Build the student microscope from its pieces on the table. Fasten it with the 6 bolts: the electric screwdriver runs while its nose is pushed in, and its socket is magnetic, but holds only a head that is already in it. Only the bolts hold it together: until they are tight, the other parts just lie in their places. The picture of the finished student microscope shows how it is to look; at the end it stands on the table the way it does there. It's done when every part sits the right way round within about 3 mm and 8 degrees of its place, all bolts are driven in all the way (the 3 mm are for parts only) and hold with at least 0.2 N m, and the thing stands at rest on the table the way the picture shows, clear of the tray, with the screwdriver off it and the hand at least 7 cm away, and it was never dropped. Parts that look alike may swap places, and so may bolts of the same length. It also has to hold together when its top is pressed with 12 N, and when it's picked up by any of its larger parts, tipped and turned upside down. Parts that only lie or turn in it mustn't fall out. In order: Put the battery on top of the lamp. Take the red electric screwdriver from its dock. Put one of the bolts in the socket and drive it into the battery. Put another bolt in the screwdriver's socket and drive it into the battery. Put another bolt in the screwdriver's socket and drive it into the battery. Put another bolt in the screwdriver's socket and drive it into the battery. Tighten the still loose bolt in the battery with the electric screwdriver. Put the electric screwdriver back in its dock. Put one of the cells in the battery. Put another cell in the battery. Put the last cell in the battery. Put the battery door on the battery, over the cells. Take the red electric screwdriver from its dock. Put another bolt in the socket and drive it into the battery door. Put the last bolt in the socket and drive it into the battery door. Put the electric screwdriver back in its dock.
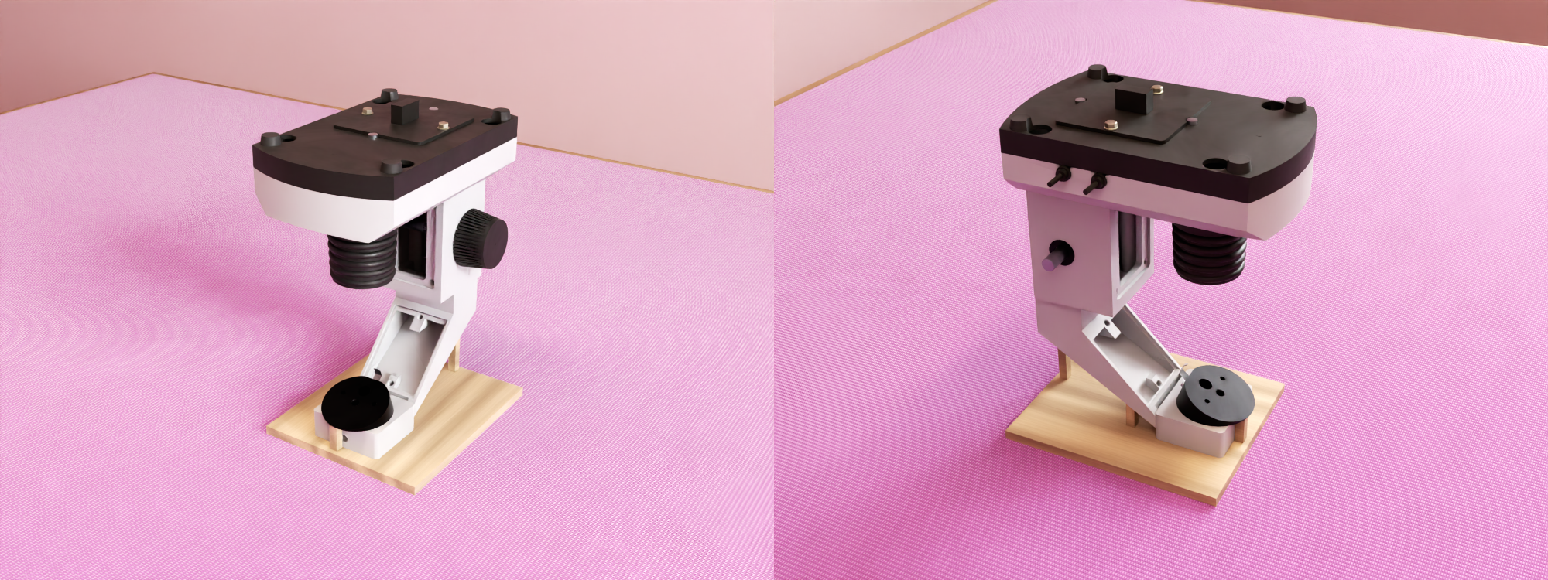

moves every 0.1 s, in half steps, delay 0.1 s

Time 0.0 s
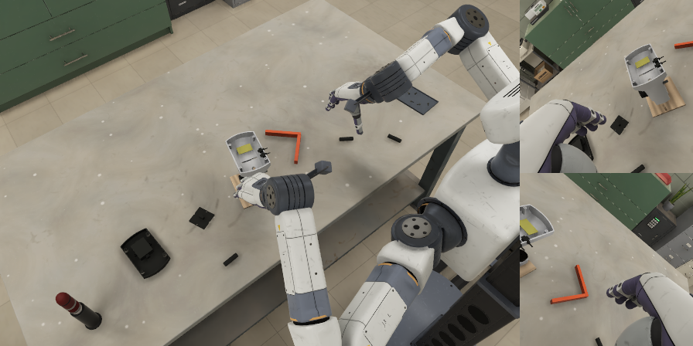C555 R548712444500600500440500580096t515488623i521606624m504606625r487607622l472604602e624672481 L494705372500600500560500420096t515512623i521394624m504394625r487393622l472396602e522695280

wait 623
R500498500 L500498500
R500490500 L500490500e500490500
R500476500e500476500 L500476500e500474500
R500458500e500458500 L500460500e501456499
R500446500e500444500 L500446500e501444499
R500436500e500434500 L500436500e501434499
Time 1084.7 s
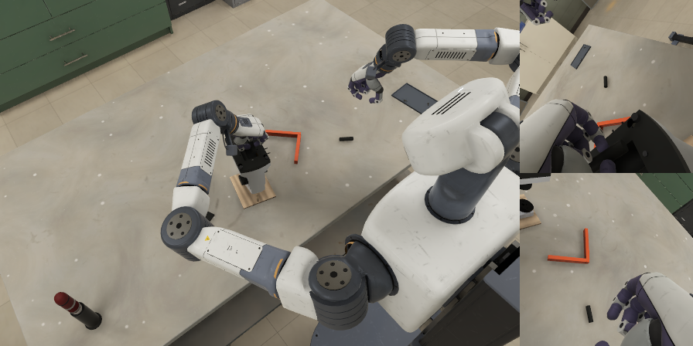C555 R567719466519597482429526566014t517526607i517567607m506543574r490540566l478539559e658669451 L482739444494599514408500462002t518465606i519441608m507456565r490458558l479459553e453697350

hold
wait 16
Lt500497499
hold
hold
hold
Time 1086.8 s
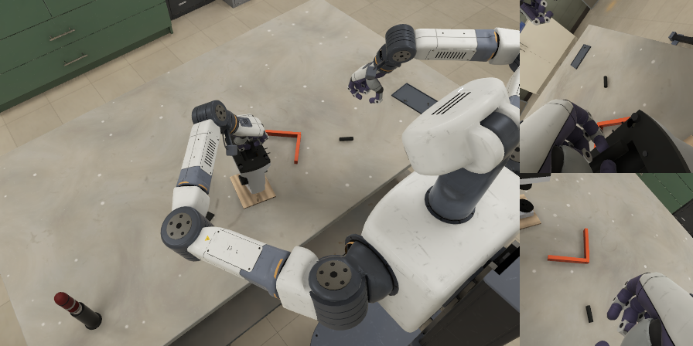C555 R567719466519597482429526566014t517526607i517567607m506543574r490540566l478539559e658669451 L482739444494599514408500462002t518466606i519441608m507456565r490458558l479459553e453697350

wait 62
L500506500
L500514500501498501500
L499520499
L500520497503498500500
L501514496499500499500
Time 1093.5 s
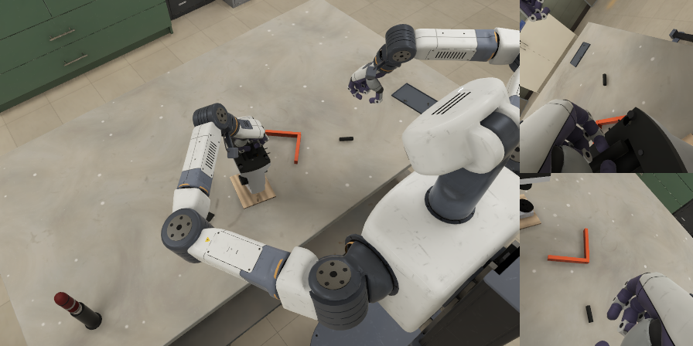C555 R567719466519597482429526566014t517526607i517567607m506543574r490540566l478539559e658669451 L482742443494599515408500461002t518466606i519441608m507456565r490458558l479459553e453698350

L503508497494500497500
L501502499490500496500
L501502499488500495500
L500502500t500496498
hold
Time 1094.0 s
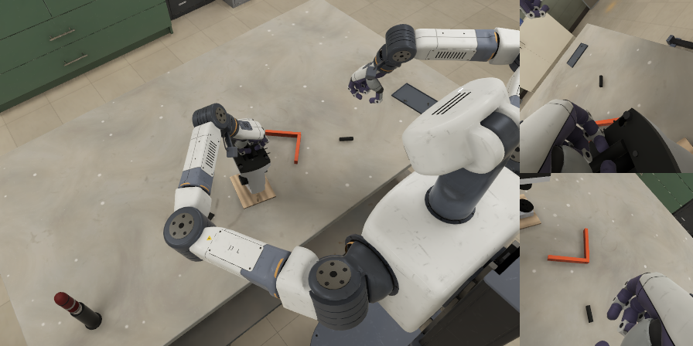C555 R567719466519597482429526566014t517526607i517567607m506543574r490540566l478539559e658669451 L483743443497600509408500461002t518466606i519441607m507456565r490458558l479459553e455698352

hold
hold
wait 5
Lt500497499i500503499
Lt500499499i500501499
Lt500501500i500499500
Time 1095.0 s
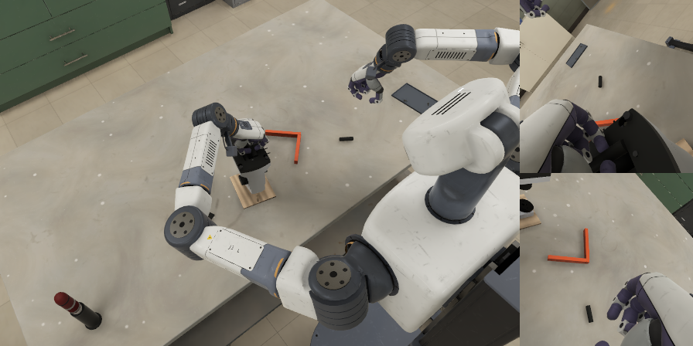C555 R567719466519597482429526566014t517526607i517567607m506543574r490540566l478539559e658669451 L482743443497600509408500461002t517466606i518441607m507456565r490458558l479459553e455698352

Lt500503501i500497500
hold
Lt500501500
Lt500501499i500497500
Lt500501499
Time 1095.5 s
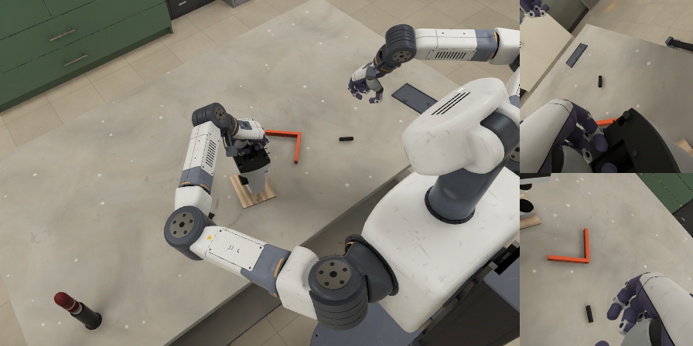C555 R567719466519597482429526566014t517526607i517567607m506543574r490540566l478539559e658669451 L482743443497600509408500461006t517468607i518439607m507456565r490458558l479459553e455698352

hold
Li499498501
Lt500502500i499496501m500500501r500500501l500500501
L500498500i499495501m500501505r500500503
L499496501t500504500i499494501m500500506r500500504l500501502
L499492501i499495501m500500506r500500504l501503503
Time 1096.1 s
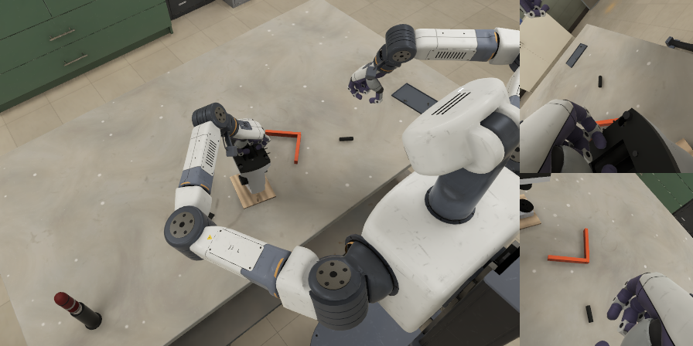C555 R567719466519597482429526566014t517526607i517567607m506543574r490540566l478539559e658669451 L482743443497600509408500461011t517471606i518433608m507456568r490458559l478459553e455698352

L500484500i500499500m500500505r499500503l501502503
L500476500i500501500l500501503
L499472499r500500502l500500502
L500478500i500502500l500500502
hold
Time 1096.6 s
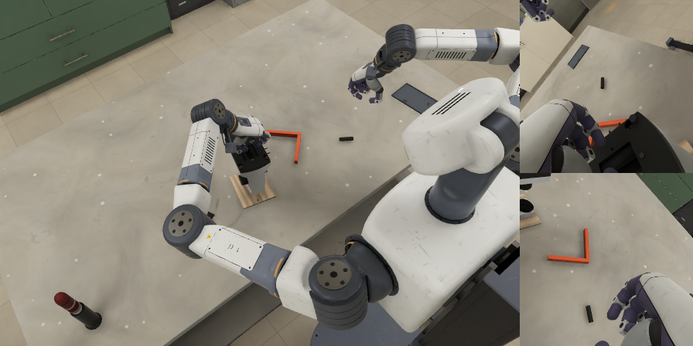C555 R567719466519597482429526566014t517526607i517567607m506543574r490540566l478539559e658669451 L482738443496600509408500461015t517474606i517432608m507456574r490458564l479462558e454696352

L500498500r500501501l500500501
Ll500499501
Lr500501501
Lr500501501
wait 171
R500508503503506500500 L498492496500494500500
R499520507510512501500 L495482490497484500500
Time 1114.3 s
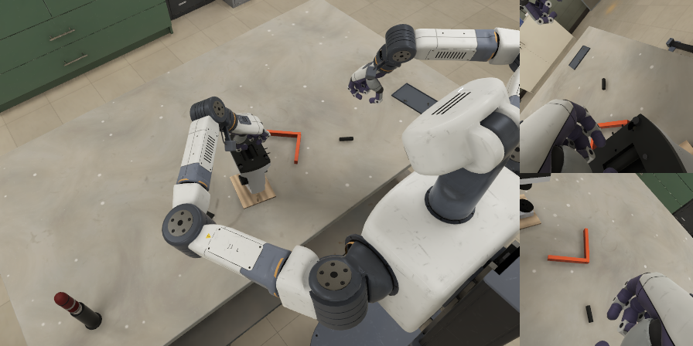C555 R567719466519597482430526566014t517526607i517567607m506543574r490540566l478539559e658669451 L482737443497600509408500461014t517474606i517433608m507456574r490460566l479461559e454696352

R499546516514518502500 L486470468494472500500
R497572524516522503500 L473460441492458500500
R496596534513526504500 L462458417492452500500e452470401
R492606539513526504500 L455460403493452499500
R494608543513526504500 L455468395491456498500
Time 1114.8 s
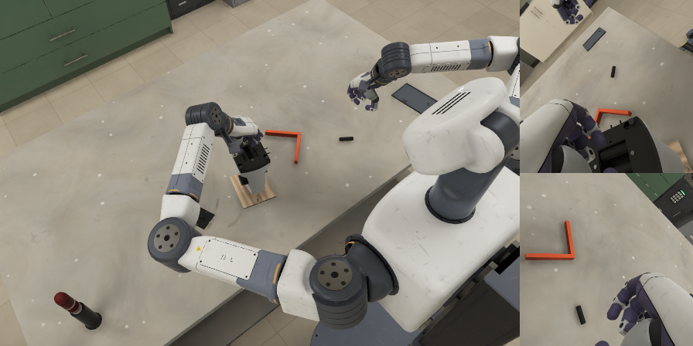C555 R566734471515598489442518579014t517526607i517567607m506543574r490540566l478539559e656674452 L477729430494600502423497436014t517474606i517433608m507456574r490460566l479461559e445691334

R497606543512526505500 L453472391490460499500
R498608544510528507500e472534513 L453472391490460499500
R498610541510530507500 L453474393492460500500
R496612540510534507500 L455476392492458500500
R494612540509538508500 L453482391490458499500
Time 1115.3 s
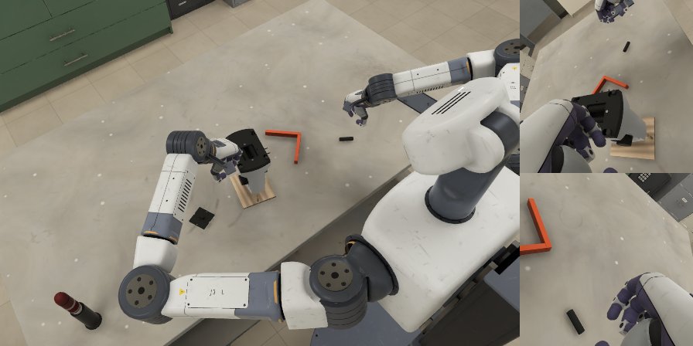C555 R565760482509599495461508592014t517526607i517567607m506543574r490540566l478539559e649683456 L465723404495600494449493414014t517474606i517433608m507456574r490460566l479461559e441685306

R492608539509542511500e447554514 L455482398490454499500
R493602534509546511500 L457484410490450499500e516474407
R494584524507542507500 L467488438490454499500
R497560516504530504500 L478490464492462500500
R500536508503516503500 L492498488494478500500
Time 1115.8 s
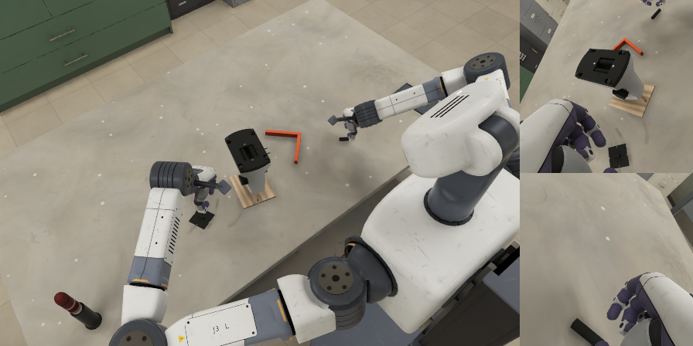C555 R564783490501600499494501600014t517526607i517567607m506543574r490540566l478539559e637695458 L456719383500599486485486402014t517474606i517433608m507456574r490460566l479461559e444680286

L497500497497490500500
hold
hold
hold
hold
L500500500
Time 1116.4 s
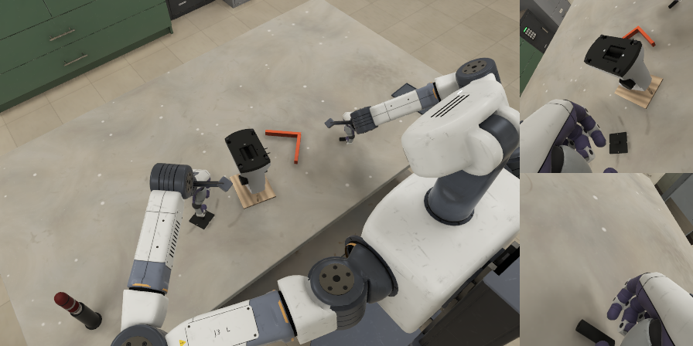C555 R564786490500600500498500600014t517526607i517567607m506543574r490540566l478539559e636696458 L455719382501599484492484402014t517474606i517433608m507456574r490460566l479461559e444680286

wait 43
R500502500
R500510500
R500520500
R501526501
R501528501
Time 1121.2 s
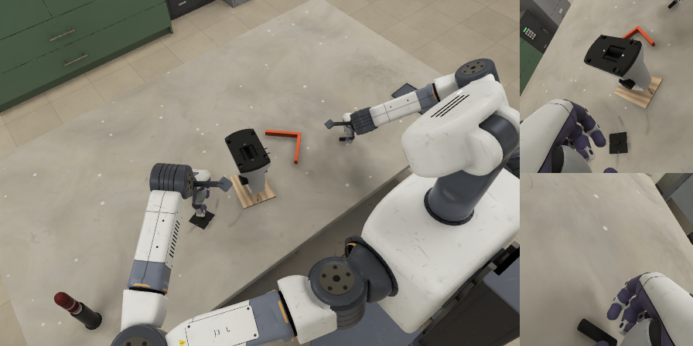C555 R564789490500600500498500600014t517526607i517567607m506543574r490540566l478539559e636698458 L455719382501599484492484402014t517474606i517433608m507456574r490460566l479461559e444680286

R503524500
R501520499
hold
R500506500
Ri500501501
